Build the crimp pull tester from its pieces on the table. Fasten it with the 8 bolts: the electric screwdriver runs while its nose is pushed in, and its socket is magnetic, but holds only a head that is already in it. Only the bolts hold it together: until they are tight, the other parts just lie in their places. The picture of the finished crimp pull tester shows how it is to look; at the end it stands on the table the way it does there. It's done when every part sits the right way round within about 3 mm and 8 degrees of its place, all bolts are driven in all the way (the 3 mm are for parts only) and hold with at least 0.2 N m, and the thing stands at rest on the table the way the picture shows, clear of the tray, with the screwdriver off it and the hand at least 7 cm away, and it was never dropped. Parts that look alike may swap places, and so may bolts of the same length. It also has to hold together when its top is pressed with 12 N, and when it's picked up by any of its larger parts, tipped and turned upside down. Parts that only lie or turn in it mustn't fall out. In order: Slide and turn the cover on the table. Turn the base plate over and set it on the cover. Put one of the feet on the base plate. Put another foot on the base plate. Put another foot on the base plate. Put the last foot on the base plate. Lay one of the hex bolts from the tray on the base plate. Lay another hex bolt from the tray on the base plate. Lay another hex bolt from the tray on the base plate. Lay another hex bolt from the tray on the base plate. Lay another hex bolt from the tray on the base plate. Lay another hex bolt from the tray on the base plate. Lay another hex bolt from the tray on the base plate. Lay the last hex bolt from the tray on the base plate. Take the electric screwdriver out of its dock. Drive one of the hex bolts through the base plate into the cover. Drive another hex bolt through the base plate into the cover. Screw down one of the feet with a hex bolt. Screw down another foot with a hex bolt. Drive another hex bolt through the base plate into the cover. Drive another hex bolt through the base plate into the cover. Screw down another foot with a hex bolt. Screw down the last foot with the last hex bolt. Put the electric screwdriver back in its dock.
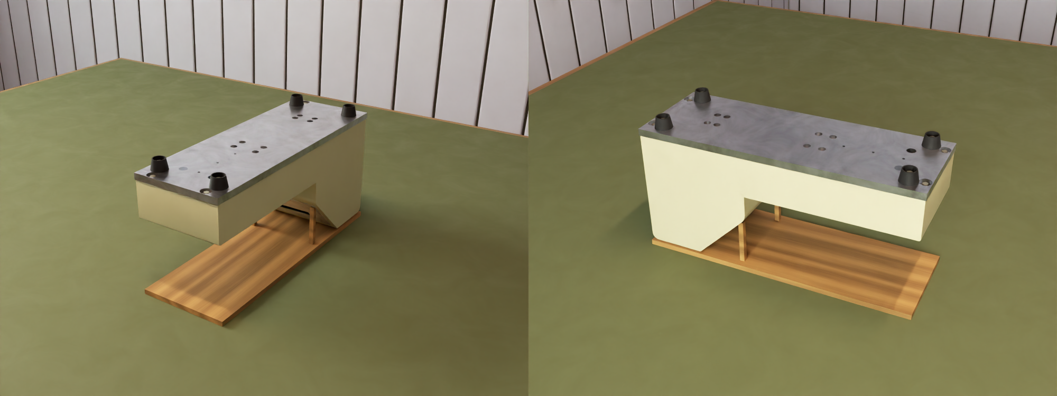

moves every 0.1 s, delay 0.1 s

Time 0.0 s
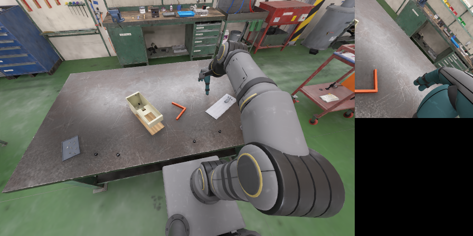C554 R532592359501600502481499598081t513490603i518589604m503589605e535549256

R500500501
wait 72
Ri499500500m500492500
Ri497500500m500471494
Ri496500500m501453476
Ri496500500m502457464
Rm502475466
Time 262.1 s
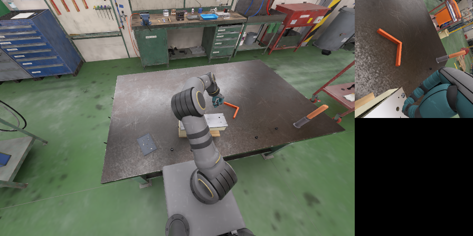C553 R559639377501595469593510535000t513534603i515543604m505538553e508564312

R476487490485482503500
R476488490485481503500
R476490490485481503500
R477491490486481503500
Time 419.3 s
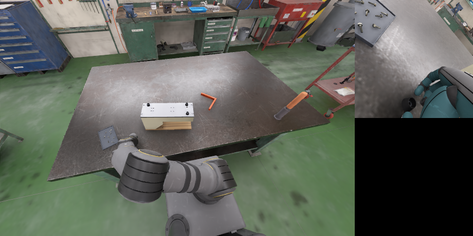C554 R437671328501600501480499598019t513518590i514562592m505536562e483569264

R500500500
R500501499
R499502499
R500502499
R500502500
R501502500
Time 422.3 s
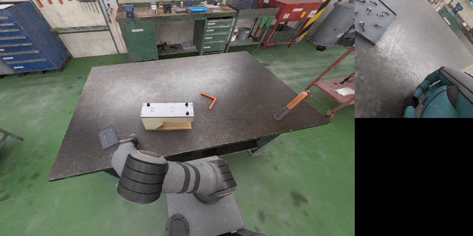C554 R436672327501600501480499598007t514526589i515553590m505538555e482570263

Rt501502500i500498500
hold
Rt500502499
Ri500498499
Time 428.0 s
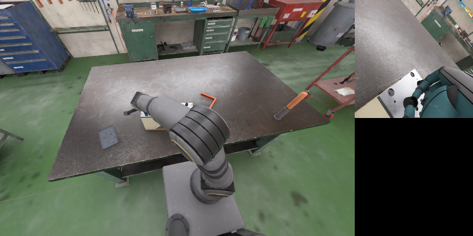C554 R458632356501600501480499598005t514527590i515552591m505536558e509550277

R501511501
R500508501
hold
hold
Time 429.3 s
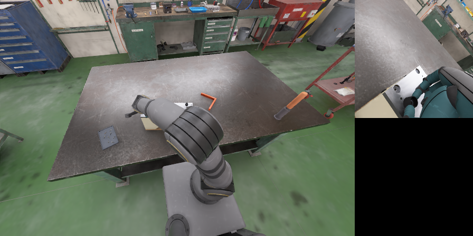C554 R458635356501600501480499598005t514527590i515552591m505536558e507551277

R501503500
R501500501
R501499501i500499500
hold
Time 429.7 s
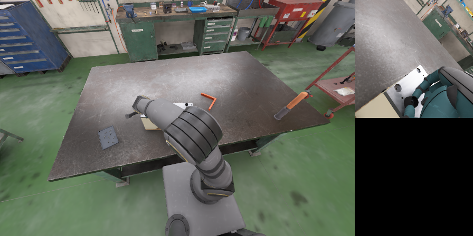C554 R458636356501600501480499598005t514527590i515552591m505536558e507551277

hold
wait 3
R501500500
Rt500499500i500501500
hold
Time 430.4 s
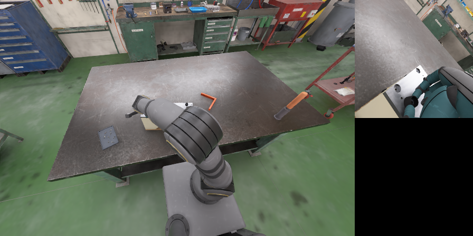C554 R458636356501600501480499598005t514527590i515552592m505536558e507551277

Rt500498500i500502500
Rt500496500i500505500m500500502
Rt500496500m500500503
Rm500500503
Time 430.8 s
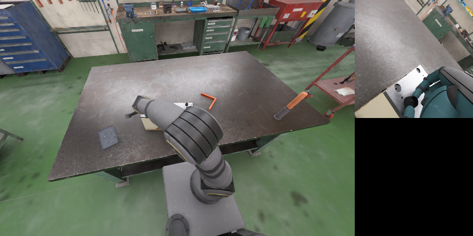C554 R458636356501600501480499598008t514525590i515554592m505536559e507551277

Rm500500502
Rt499495501i499504500
Rm500500501
hold
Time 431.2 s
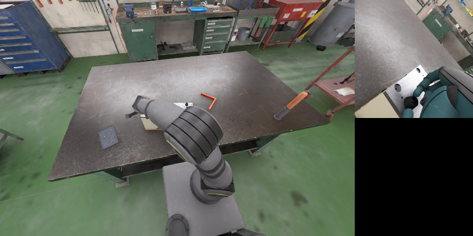C554 R458636356501600501480499598016t514519591i514560592m505536562e507551277

Rt500498500
R501496500
R501491500
R501486501
R501484501
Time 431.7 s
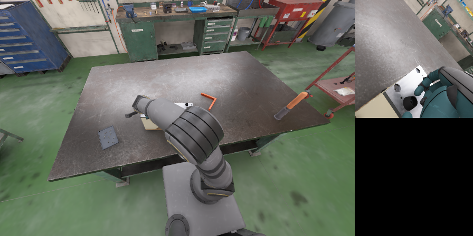C554 R458634356501600501480499598019t514518591i514561592m505536562e508551277

R502485500
R502487497
R502489495
R502491493
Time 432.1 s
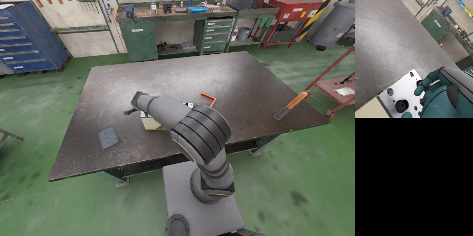C554 R458630356501600501480499598019t514518591i514561592m505536562e511550276

R502493495
hold
hold
hold
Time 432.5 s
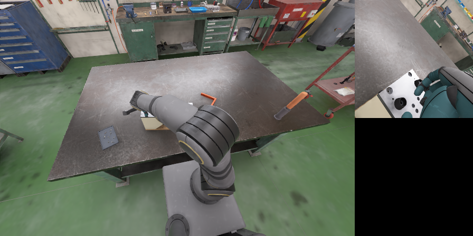C554 R458628354501600501480499598019t514518591i514561592m505536562e513549276

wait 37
R501498500
R501492500e501492500
R501483500e500483500
R501475501e499474500
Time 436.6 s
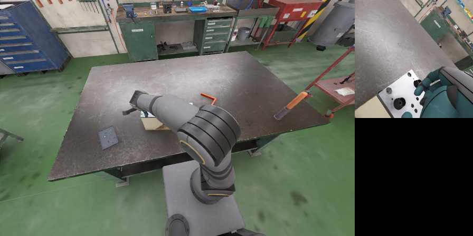C554 R458626354501600501480499598019t514518591i514561592m505536562e513549275

R501472501e499471500
R501474501e499473500
R501480500
hold
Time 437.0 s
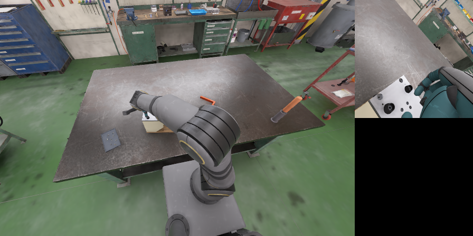C554 R458627353501600501478499598019t514518591i514561592m505536562e514549276

hold
hold
hold
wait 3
R501500501 B501505500
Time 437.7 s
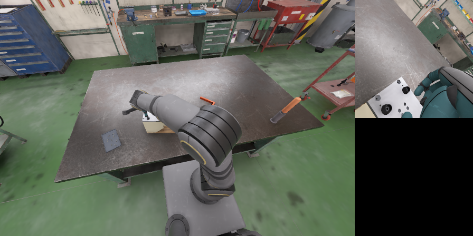C553 R458625353501600501479499598019t514518591i514561592m505536562e514547276

B504516500
B508531500
R497501501 B511544500
B513554500
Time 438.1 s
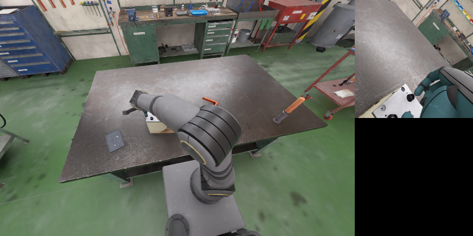C554 R451629354501600501480499598019t514518591i514561592m505536562e506551275

B514559500
B515560500
B514557500
B512550501
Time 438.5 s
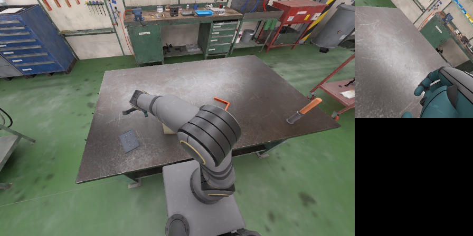C554 R455623355501600501480499598019t514518591i514561592m505536562e514545277

B509538501
B506524500
hold
hold
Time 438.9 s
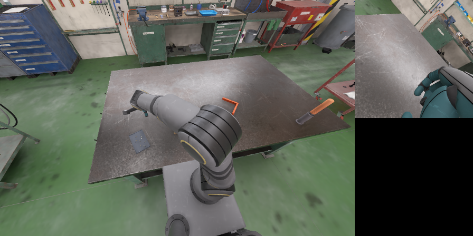C553 R458625356501600501479499598019t514518591i514561592m505536562e515547278

hold
hold
hold
hold
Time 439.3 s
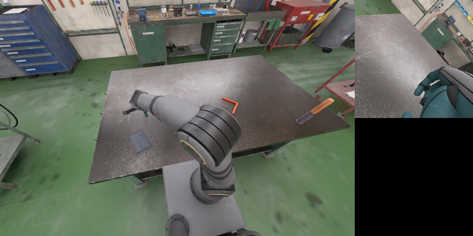C553 R458626355501600501479499598019t514518591i514561592m505536562e514547278

hold
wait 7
R500502499499500500500
R499511494496500499500
R498522488492500498500
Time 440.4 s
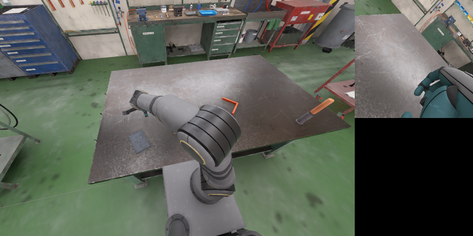C553 R458626355501600501479499598019t514518591i514561592m505536562e514547278

R496535481487500497500
R494544476483500497500
R493550471481500497500
R492552469480500496500
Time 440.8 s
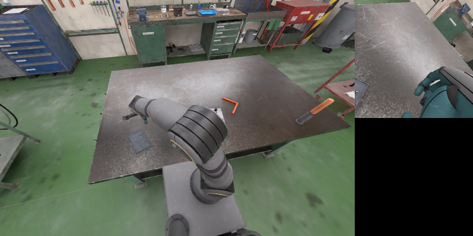C553 R456637348505599487479514597019t514518591i514561592m505536562e509549279

R492551470481500496500
R493547474482500497500
R495538479486500498500
R497527485490500499500
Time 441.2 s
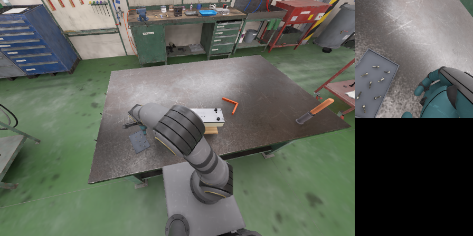C553 R453655337509593465480537591019t514518591i514561592m505536562e500555285

R498515491494500499500
hold
hold
hold
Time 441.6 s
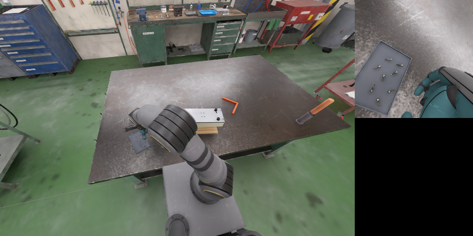C553 R453658335510591460481541589019t514518591i514561592m505536562e498557287

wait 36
R501500501500501500500t500501500i500499500
R499503500503505500500
R497507499505511499500t500502500i500498500
R494511498508516498500t500503499i500497499
R493513498509519498500t501506498i501494498m500500498
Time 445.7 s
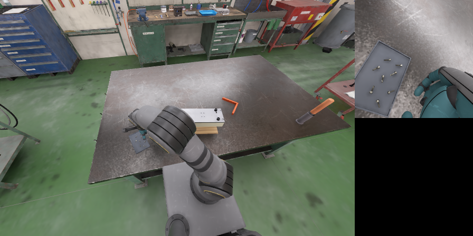C553 R452659335509592461485539591017t514518591i514560592m505536562e497557286

R492514498511520498500t501510497i502490496m500500497
R492514498511521498500t501510497i502491496
R493514498511521497500t501510497i502491497m500500497
R493514499511521497500t500505499i500496500m500500497
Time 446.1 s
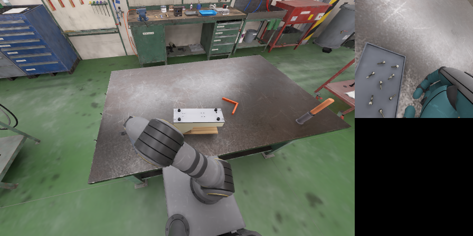C553 R449664334503595470506529595004t515527588i516551588m505536560e490561279

R492514498511521497500t499494502i498506504m500500503
R492514498511521498500t499493503i498507504
R492515498511521498500t500494503m500500502
R492515499511521498500t500499502i500501501m500500502
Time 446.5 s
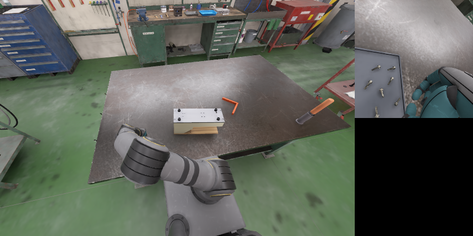C553 R447669334501598482530517594005t514527589i515552591m505536561e482569272

R492515499511522497500t500501500i500497499m500500501
R492514498511521497500t500504498i501494498m500500499
R493512499509518498500t501508497i502491497m500500497
R494510499507514499500
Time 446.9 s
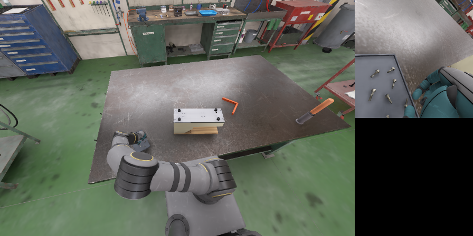C553 R443674333501600495555503583003t514527589i515550590m505536561e474582266

R497506500504509499500t500498502i499503502m500500502
hold
hold
hold
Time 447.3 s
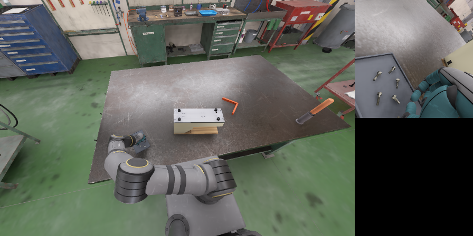C553 R442677333502600500563498577002t515528590i515551591m505536562e473585266

Ri500501500
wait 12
R500500501
R497503503500499500500
R494506505500498500500
R494508505
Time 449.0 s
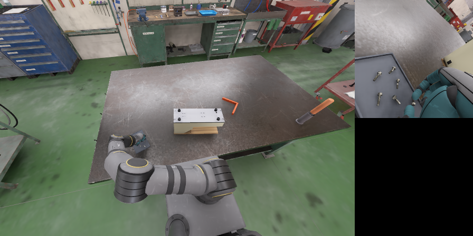C553 R441677334502600500563498578005t514527591i515552591m505536562e472586267

R495509504
hold
hold
hold
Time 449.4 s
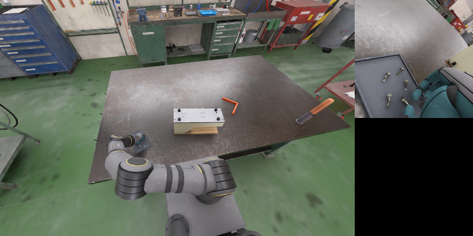C553 R440680335503600500562498578005t514527591i515552591m505536562e471589268

hold
R501500501
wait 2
R501501501
R501502501
hold
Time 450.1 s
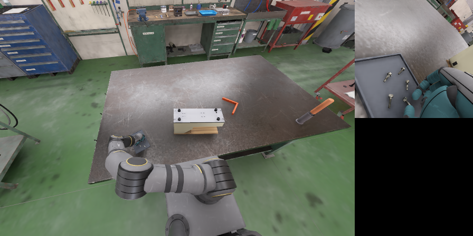C553 R440680335502600500562498578005t514527591i515552591m505536562e471589268

R500502501
R500502501
R501503501
R501503501
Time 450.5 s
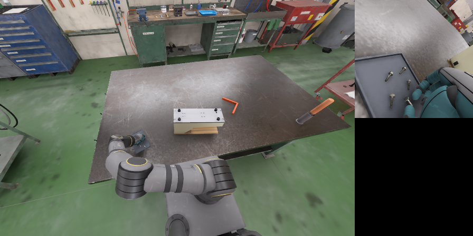C553 R440681335503600500562498578005t514527591i515552591m505536562e471589268

R501503500
R501499501
R501499500
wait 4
R500500501
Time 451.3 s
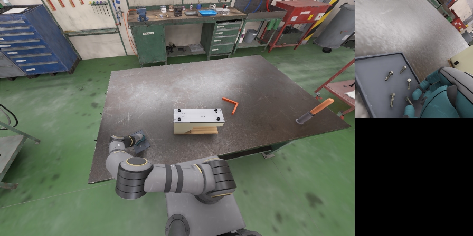C553 R440681335502600500562498578005t515527591i515552591m505536562e471590268

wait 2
R501501500t500505500i500495501
hold
Rt500505500
Rt500503500i501495500
Rt500503500i501495500
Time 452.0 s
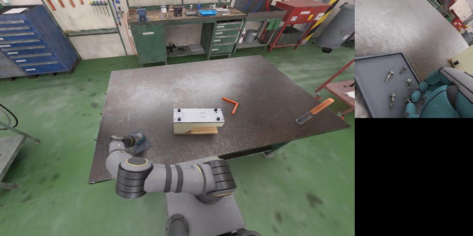C553 R440681335502600500562498578000t515531591i515547592m505536562e471590268

R500498500t500503500
Rt500501500i499500500
Rt500501499i500499499
R501502501t501503497i501496497m500500498
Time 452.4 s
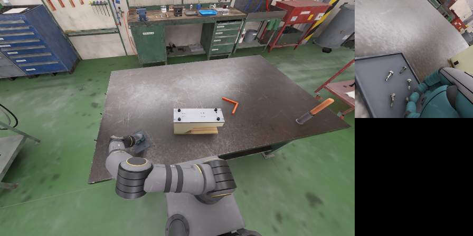C553 R440681335502600500562498578000t514533591i516544592m505536562e471590268

Rm500500497
Rt501505497i501494497
Rt501506497m500500497
Rm500500497
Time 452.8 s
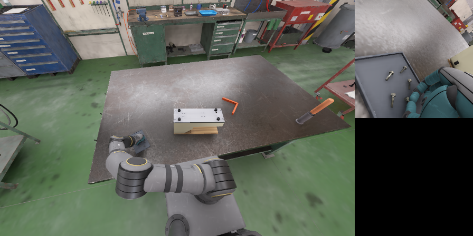C553 R440681335502600500562498578000t515532590i516544591m505536560e471590268

R501493500
R501486500m500500497
R501485500
R501490500t500506497m500500497
